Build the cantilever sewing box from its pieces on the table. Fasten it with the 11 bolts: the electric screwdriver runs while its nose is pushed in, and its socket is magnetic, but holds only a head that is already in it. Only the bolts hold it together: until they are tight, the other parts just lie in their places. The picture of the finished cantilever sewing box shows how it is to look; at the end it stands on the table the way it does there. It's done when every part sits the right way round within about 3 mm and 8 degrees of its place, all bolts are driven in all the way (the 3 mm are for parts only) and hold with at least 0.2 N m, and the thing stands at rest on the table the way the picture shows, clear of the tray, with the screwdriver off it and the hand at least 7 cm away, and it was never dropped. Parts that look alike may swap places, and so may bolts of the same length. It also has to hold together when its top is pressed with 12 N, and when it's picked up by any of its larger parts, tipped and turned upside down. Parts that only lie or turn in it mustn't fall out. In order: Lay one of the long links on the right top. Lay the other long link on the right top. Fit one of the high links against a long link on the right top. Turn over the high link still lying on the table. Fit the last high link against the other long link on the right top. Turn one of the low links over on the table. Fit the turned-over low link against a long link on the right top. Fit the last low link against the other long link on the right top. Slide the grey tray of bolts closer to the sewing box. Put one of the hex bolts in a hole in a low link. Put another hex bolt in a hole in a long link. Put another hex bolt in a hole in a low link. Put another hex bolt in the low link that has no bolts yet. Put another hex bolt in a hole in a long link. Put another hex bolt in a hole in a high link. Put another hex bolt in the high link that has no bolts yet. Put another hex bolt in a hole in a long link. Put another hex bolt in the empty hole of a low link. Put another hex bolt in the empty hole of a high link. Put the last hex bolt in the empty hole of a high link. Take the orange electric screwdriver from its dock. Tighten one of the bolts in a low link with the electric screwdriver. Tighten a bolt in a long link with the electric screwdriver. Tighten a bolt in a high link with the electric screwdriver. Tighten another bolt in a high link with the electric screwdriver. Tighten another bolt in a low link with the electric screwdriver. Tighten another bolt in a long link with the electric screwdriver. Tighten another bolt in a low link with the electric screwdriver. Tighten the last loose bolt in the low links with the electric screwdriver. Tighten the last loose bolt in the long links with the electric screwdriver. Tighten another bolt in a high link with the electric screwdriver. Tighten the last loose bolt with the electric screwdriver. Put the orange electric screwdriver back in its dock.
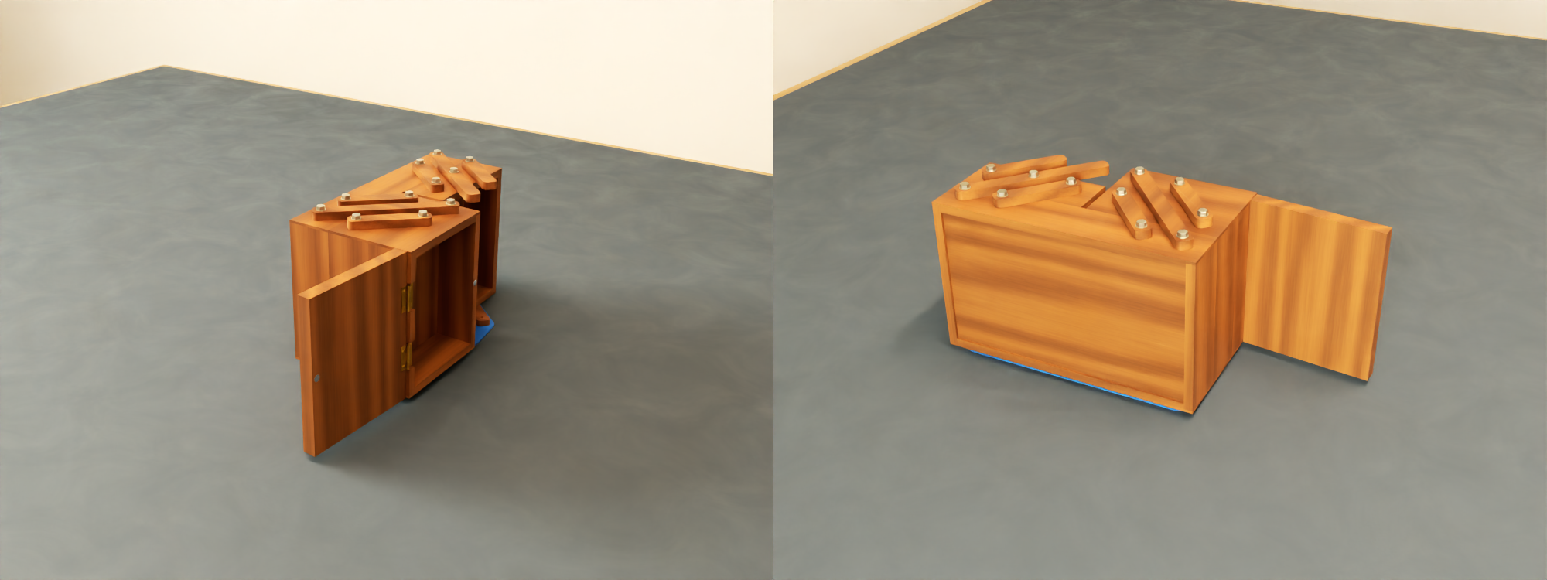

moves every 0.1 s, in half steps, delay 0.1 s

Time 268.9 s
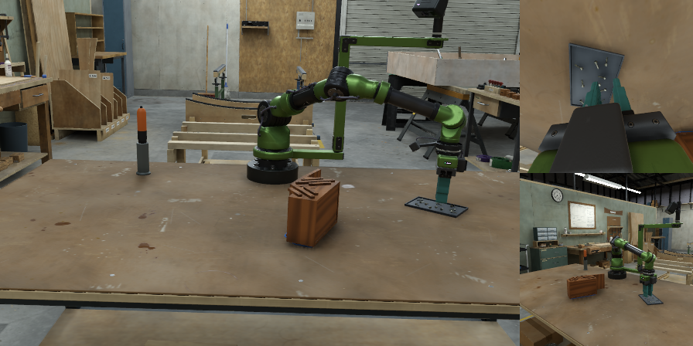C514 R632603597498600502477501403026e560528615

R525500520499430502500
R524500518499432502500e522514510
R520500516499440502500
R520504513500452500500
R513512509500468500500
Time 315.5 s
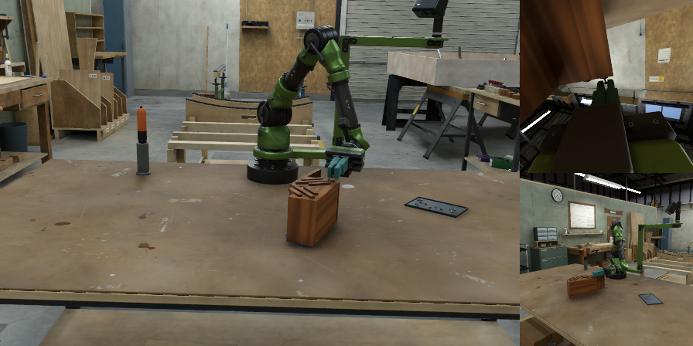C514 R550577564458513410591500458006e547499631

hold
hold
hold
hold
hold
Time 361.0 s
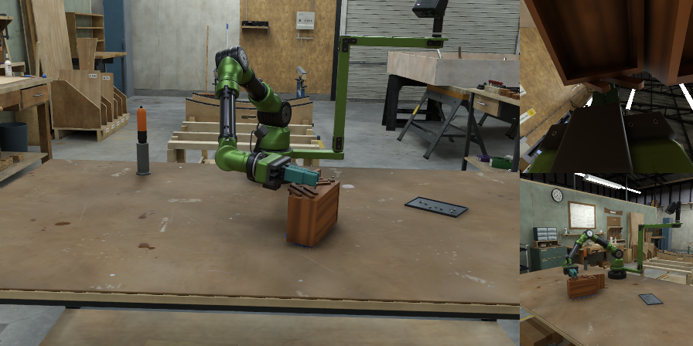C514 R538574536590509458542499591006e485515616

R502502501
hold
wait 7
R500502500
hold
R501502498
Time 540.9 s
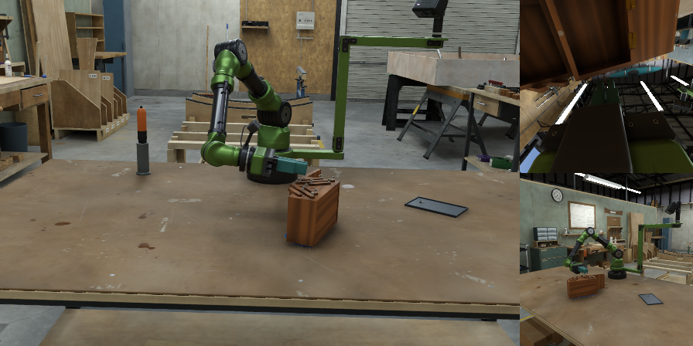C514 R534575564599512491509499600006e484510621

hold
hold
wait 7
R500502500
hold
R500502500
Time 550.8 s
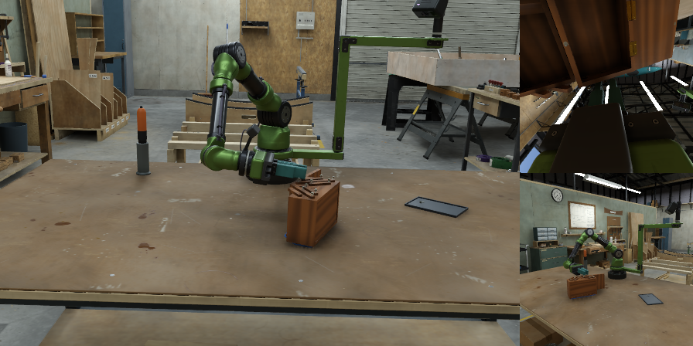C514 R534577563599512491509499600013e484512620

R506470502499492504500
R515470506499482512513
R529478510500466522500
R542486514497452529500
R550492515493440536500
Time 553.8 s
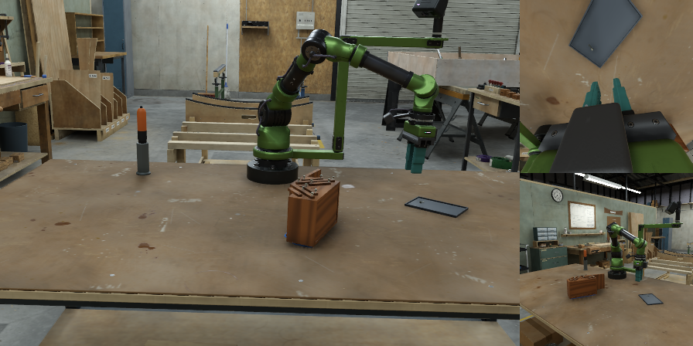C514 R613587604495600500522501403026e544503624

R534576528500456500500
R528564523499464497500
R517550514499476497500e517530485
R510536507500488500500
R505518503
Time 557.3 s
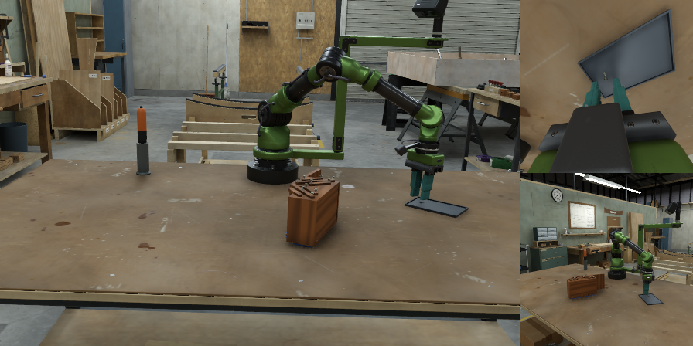C514 R621606610496600498554501416026e554515619

R500510500
R500510500
R500510500
R500508500
R500508500
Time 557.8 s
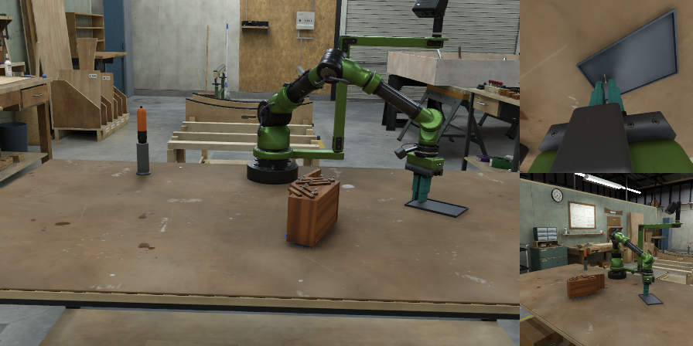C514 R621609610496600498554501416011e555516619

R500508500
R500508500
R500508500
R500506500
hold
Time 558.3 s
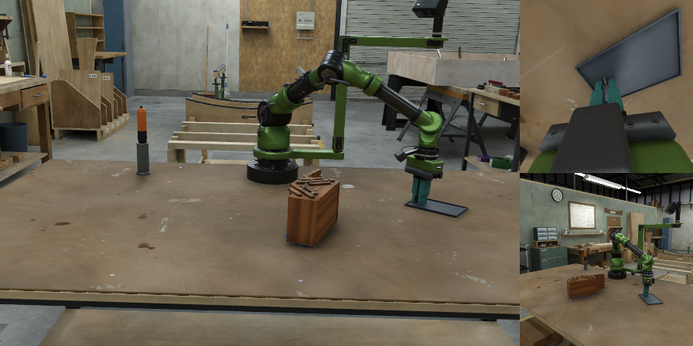C514 R621610610496600498554501416011e555517618

R500504500500500500489
hold
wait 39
R497502501
R497498501
R499490502
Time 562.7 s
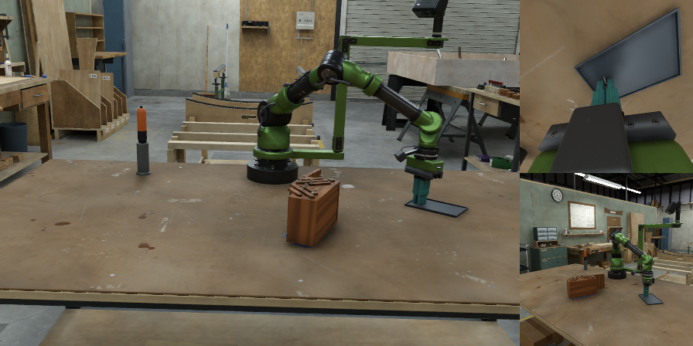C514 R621610610496600498554501416006e555517618

R498474499500502500500
R496460495500506500500
R490446486500516500500
R481436478500528500500
R472424469500538500500
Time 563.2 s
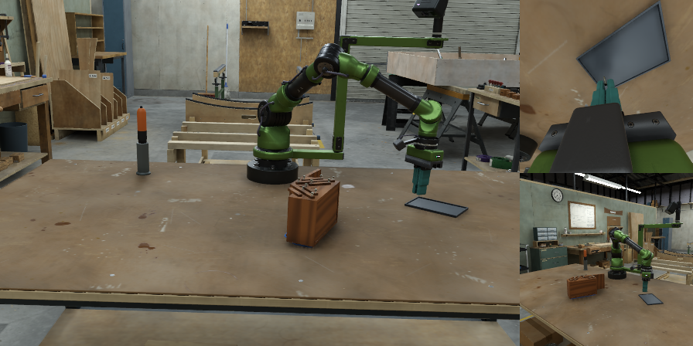C514 R619601608496600499547501412006e552513620

R467416463500546500500
R462414460500554500500e462466513
R459418458502558501500
R453424456502564501500
R445434456500570500500
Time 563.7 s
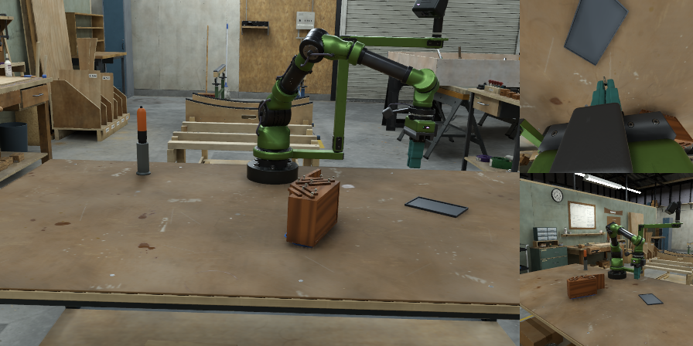C514 R610579598496600501501501400006e542503624

R440448457499572502500
R436464459501574503500
R436476459504576505500
R436484459508574510500
R438490460513572513500
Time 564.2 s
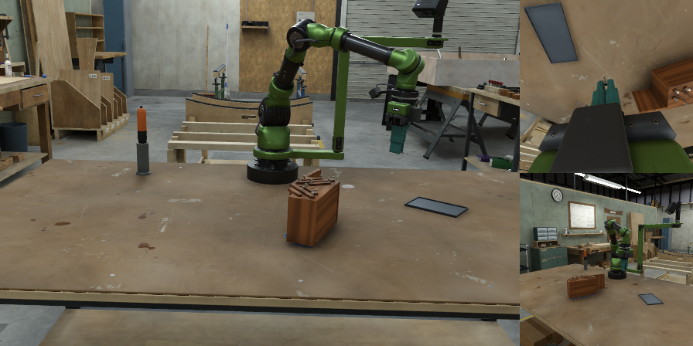C514 R592567586494600507432501427006e534496628

R441496462517572514500
R442500461523570513500
R445502460525568512500
R446502459532566510500
R449500458534566506500
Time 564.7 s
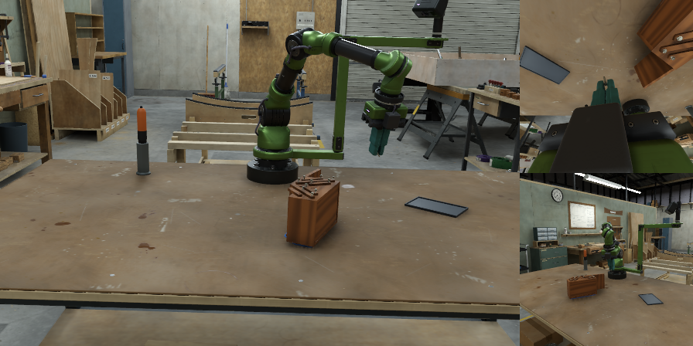C514 R578566576494595529403500477006e534502621

R453502456538564501500
R452502453538564497500
R452504453540564491500
R449504454538564487500
R448504453536564483500
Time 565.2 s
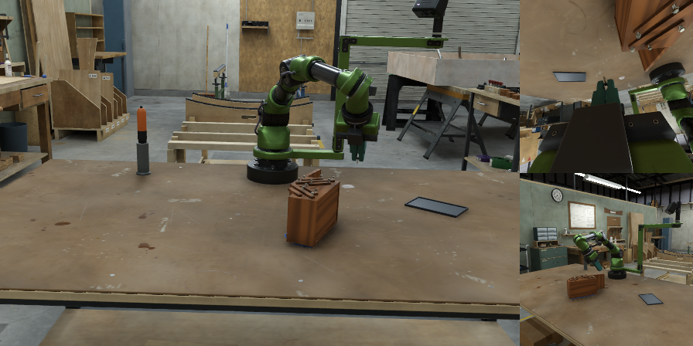C514 R565567563523579557407500537006e529519606

R446504451532564478500
R446506451530564474500
R445506453527564470500e412516498
R441506458524564468500
R438502460519564465500
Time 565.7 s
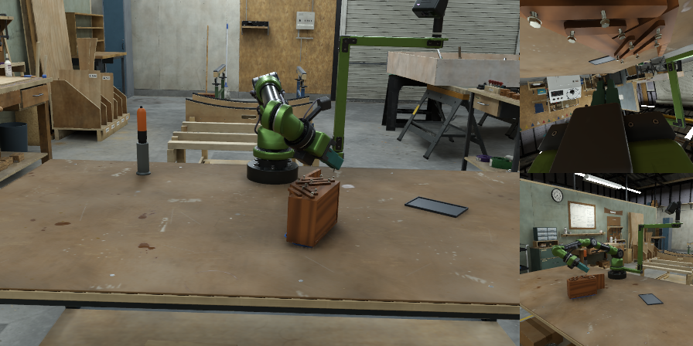C514 R550568551571552548444500583006e510531600

R438502463515564464500
R440502467510562463500
R447504471507554468500
R454506476503546473500
R465510484500534478500
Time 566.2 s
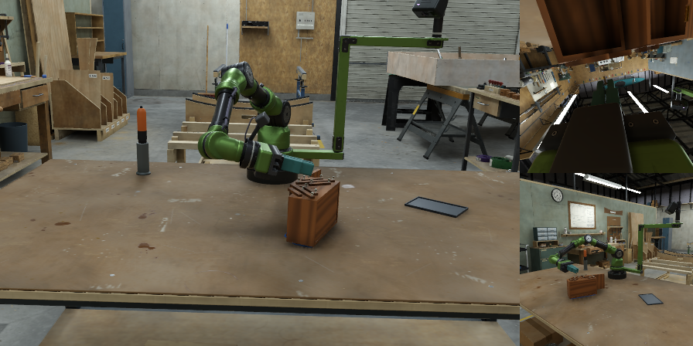C514 R533570541598519502499499600006e488524610

R478516490499522487500
R491514496499510494500
R497506498
hold
hold
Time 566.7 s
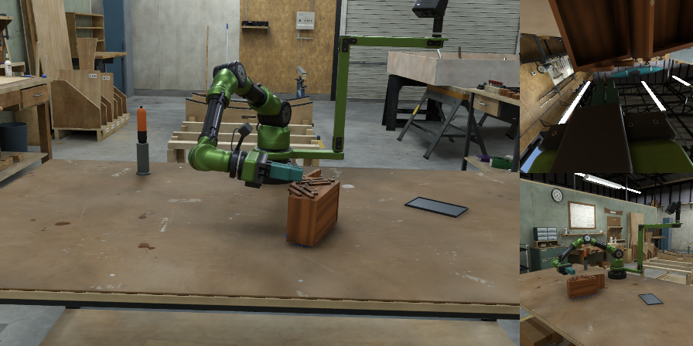C514 R530572540599513491509499600006e485524611

hold
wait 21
R498502492
R498504482
R497504476
R496504473
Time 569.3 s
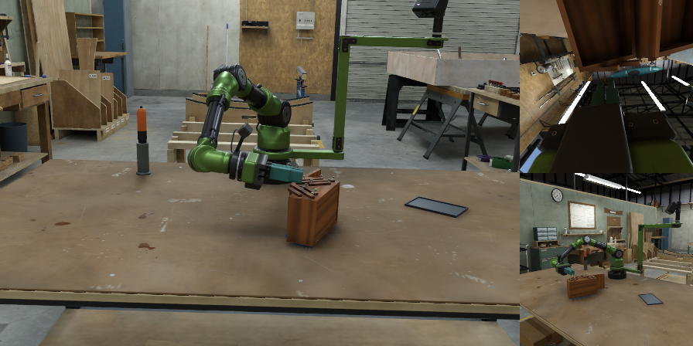C514 R530573537599513492508500600006e485526610

R497506476
R498508482
R498508489
R499506494
R500504500
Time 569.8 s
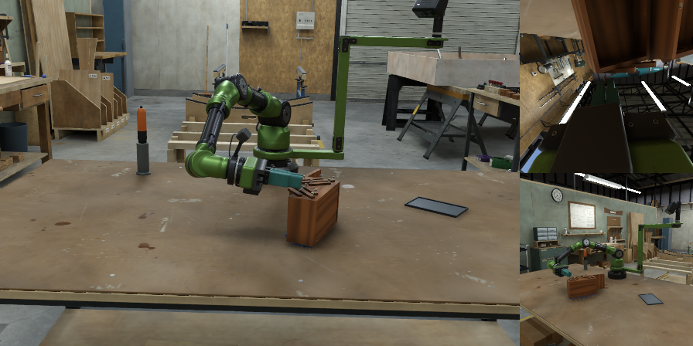C514 R529574533599513492509499600006e486532606

R500504500
hold
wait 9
R500502500
hold
R500502500
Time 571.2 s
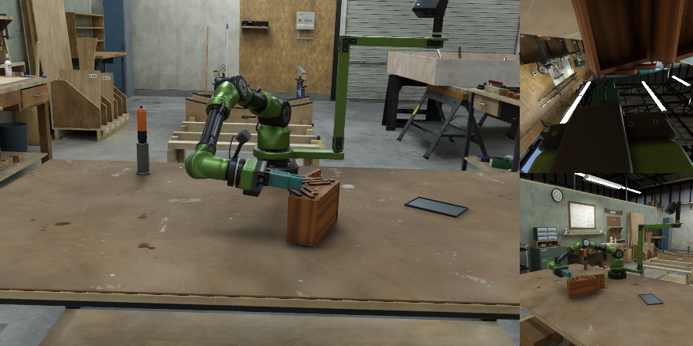C514 R529575533599513491509499600006e486533606

R500502500
hold
R500502500
R500502500
R500504500
hold
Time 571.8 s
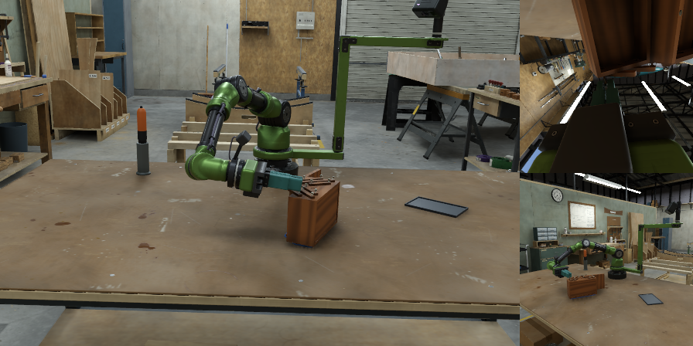C514 R529576533599513491509500600006e486533606

R500502500
R500502500
hold
R499504502
hold
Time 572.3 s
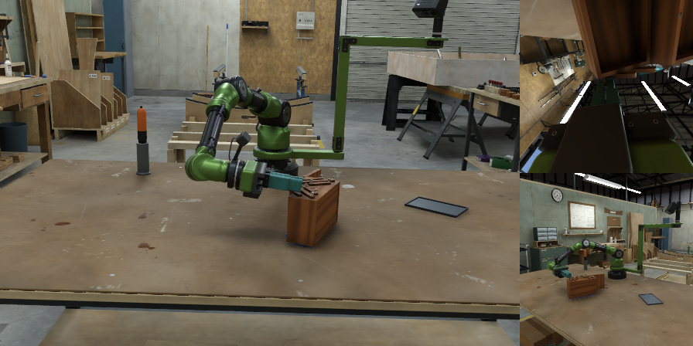C514 R529576533599513491509500600006e486534606

R500506500
hold
R500500500500500500500
hold
hold
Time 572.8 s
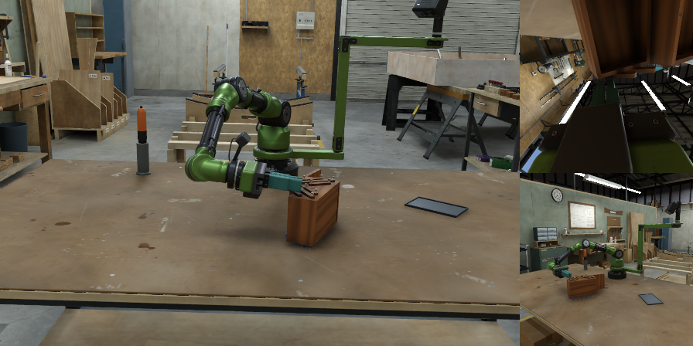C514 R529576533599512491509500600006e486534606

hold
hold
hold
hold
hold
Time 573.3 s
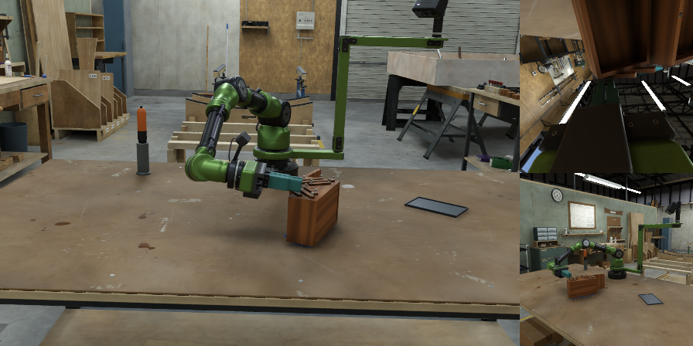C514 R529576533599512491509500600006e486534606

hold
hold
hold
R500498500
hold
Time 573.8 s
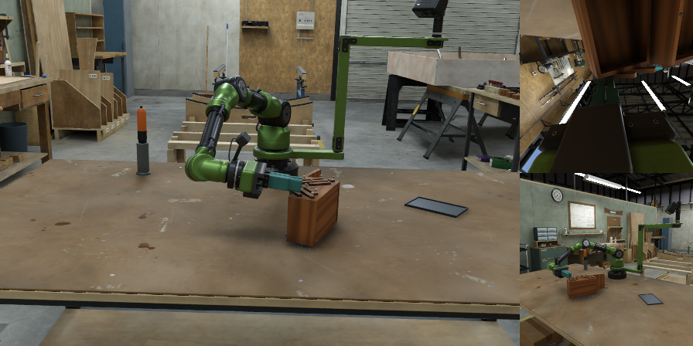C514 R529576533599512491509500600006e486534606

R502498501
hold
hold
hold
R500502500
hold
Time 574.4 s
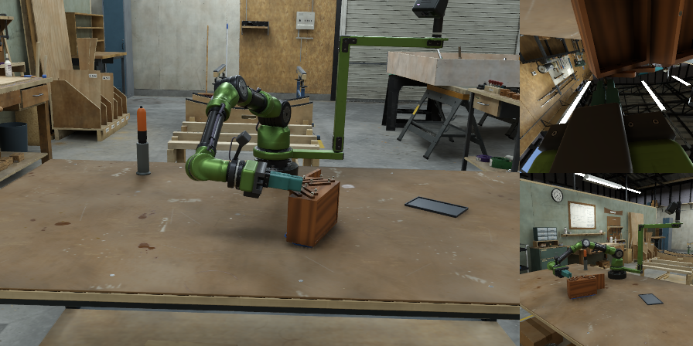C514 R529576533599512491509500600006e486533606

R500504500
hold
R500502500
R500502500
hold
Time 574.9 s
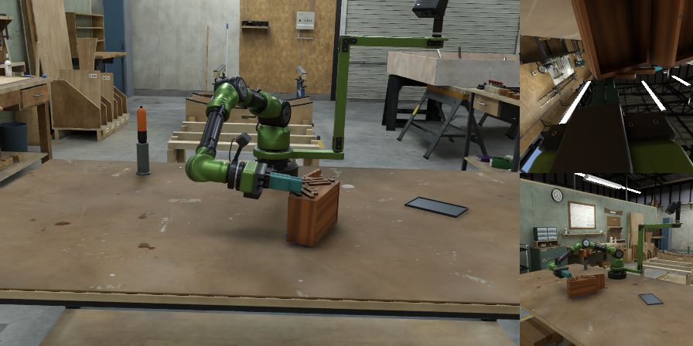C514 R529576533599512491509500600006e486534606

R500502500
R500504500
hold
hold
hold
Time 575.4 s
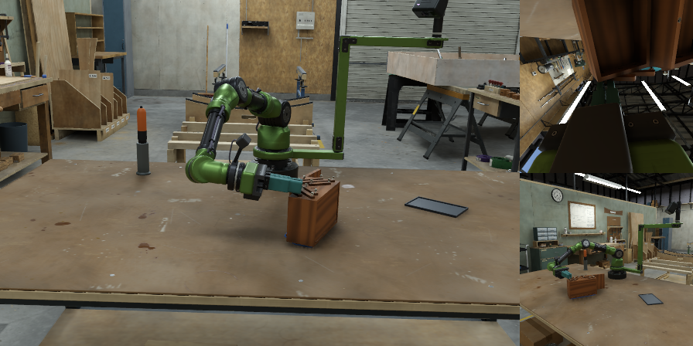C514 R529577533599512491509500600006e486534606

hold
hold
hold
R500502500
hold
hold
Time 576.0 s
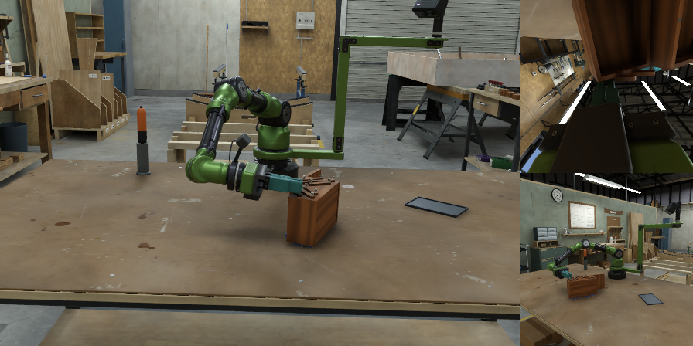C514 R529577533599512491509500600006e486534606

hold
hold
hold
hold
hold
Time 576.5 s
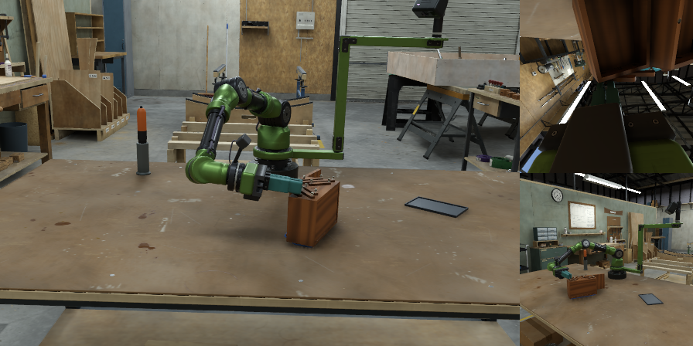C514 R529577533599512491509500600006e486534606

hold
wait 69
R500502500500500500514
R500502500500500500507
hold
hold
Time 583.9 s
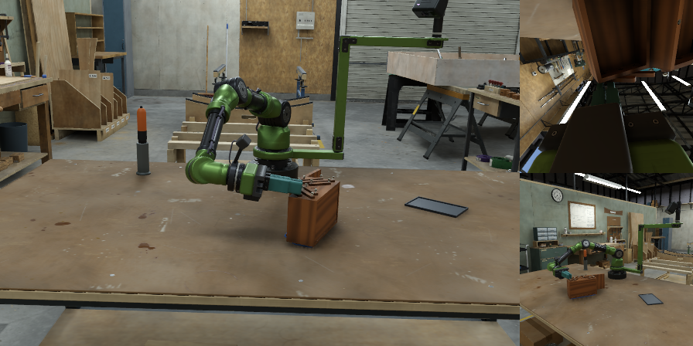C514 R529578533599512491509500600006e486534606

hold
hold
R500498500
R500492500
R500482500
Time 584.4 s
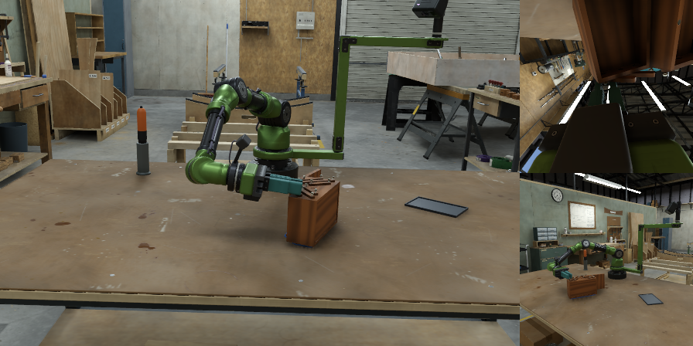C514 R529577533599512491509500600013e486534606

R496470502501500503500
R490464508502500508540
R468468522505500528540
R444480537507498546540
R421484546510498557540
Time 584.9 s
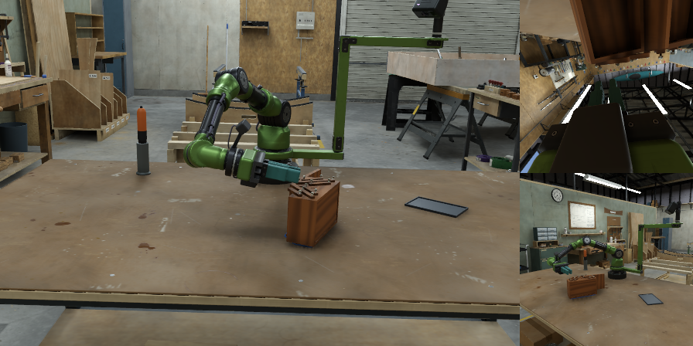C514 R524570536596526492509498600013e487521611

R409488549510500560540
R402488552510502557540
R399490553510502553540
R396490553511502548534
R396492553510504546500
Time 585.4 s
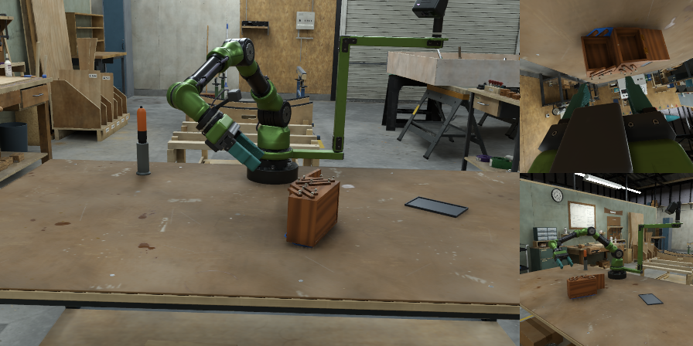C514 R502567548574567495512495599075e490507620

R397492556510504543500
R399492560509504540500
R401492561509504540500
R403492562509506537500
R405492566507506536500
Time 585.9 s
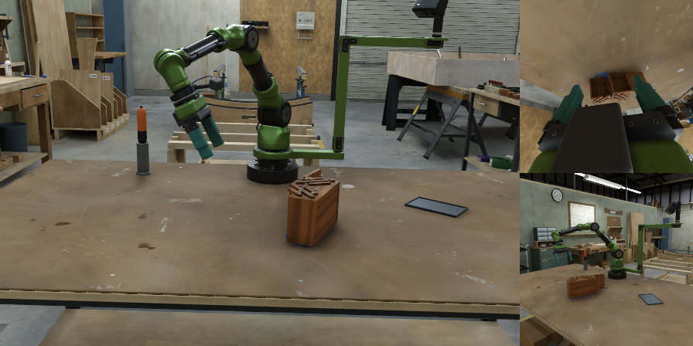C514 R473564565540592499519493598094e492497631

R406492572508506534500
R409492574509506533500
R412492576509508533500
R417492579508508532500
R421490582509508530500
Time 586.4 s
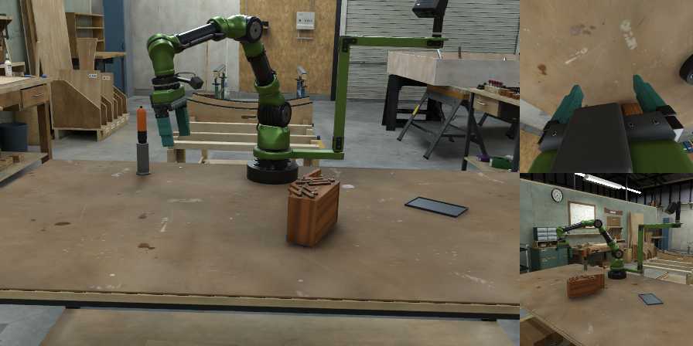C514 R448562584510599504528493596094e495491640

R426490585508508527500
R428490589508508527500
R435492593508508527500
R440490597509508526500
R446490598508508524500
